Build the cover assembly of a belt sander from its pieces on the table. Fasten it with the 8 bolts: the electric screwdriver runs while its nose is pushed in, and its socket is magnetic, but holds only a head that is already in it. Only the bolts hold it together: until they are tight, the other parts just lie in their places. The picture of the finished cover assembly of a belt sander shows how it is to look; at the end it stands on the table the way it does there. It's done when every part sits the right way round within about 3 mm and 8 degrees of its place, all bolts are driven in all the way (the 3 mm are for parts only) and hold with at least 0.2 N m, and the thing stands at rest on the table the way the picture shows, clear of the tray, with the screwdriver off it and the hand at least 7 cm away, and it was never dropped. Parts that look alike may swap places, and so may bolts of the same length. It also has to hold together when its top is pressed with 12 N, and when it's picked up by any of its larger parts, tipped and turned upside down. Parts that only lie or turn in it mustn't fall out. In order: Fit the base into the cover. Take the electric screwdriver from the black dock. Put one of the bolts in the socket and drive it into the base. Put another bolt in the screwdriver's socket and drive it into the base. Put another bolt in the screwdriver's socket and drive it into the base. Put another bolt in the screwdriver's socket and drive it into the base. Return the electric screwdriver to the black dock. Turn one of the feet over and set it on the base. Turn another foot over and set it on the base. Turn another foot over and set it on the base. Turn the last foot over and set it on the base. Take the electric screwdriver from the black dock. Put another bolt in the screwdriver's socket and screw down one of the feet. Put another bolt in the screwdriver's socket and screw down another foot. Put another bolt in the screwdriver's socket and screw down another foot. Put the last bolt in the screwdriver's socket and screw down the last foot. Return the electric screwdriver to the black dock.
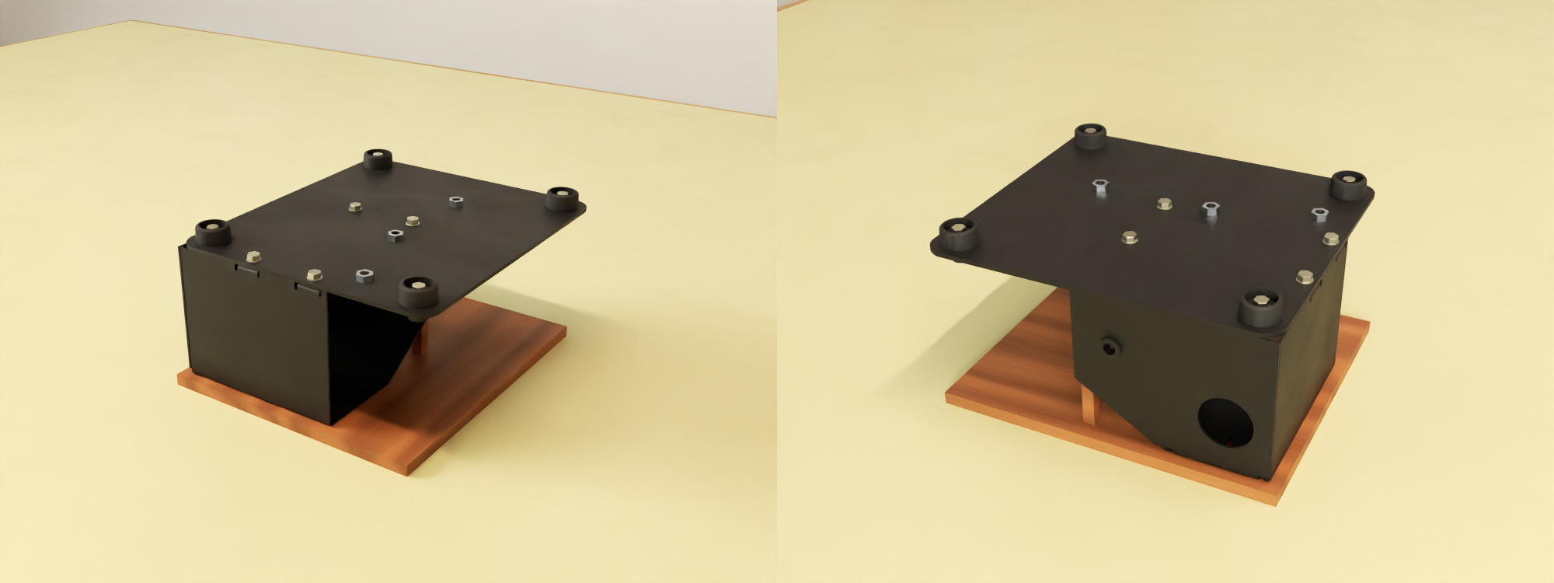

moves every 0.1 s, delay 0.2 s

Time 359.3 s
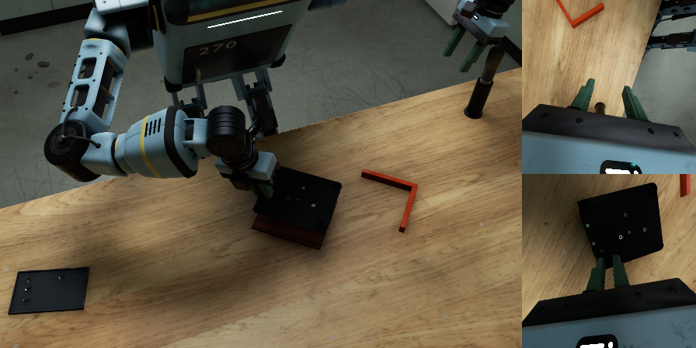C550 R503729426528596509590478462015e413699431 L614702500474596491459498591056e623670579

R496506496493489514500e519485497 L545492524506500486500
R497507497495491512500e515484498 L539494521504500489505e498500506
R498506499497495507500 L529496516503500493500
R499506500 L519497510
R500505500 L509499505
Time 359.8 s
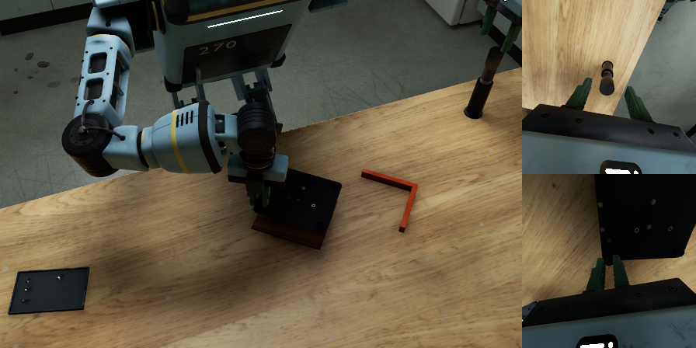C550 R500732424500600499598500482015e423691428 L638698513499600499458500591061e621668584

R500503500500500500500
L501500500
hold
R500500500
hold
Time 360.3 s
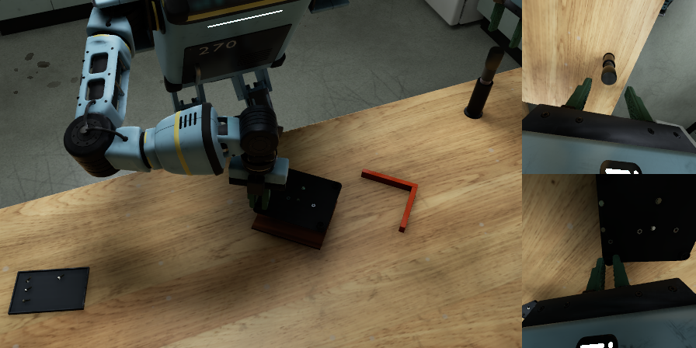C550 R500734424499600499598501482015e424692428 L642697515500600500458500591061e621668585

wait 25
R500502501
R500503501
R500504501
R501503501
R501503501
R500503500
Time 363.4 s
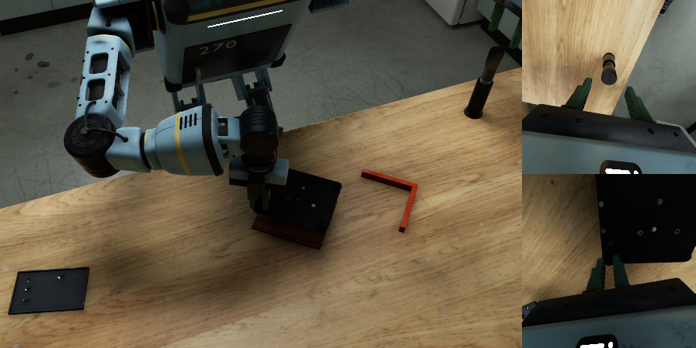C550 R500735424499600499598500482015e424692428 L642697515500600500458500591061e621668585

R500503500
R500503500
R500500500
hold
hold
hold
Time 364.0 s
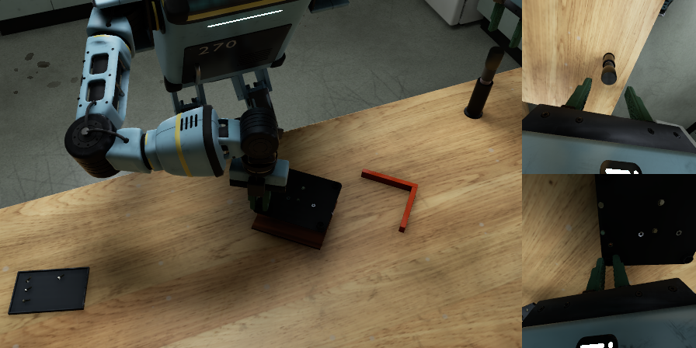C550 R500736424499600499598500482015e424693428 L642697515500600500458500591061e621668585

hold
hold
hold
hold
hold
R500501500
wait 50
R500501500500500500514
R500501500500500500508
hold
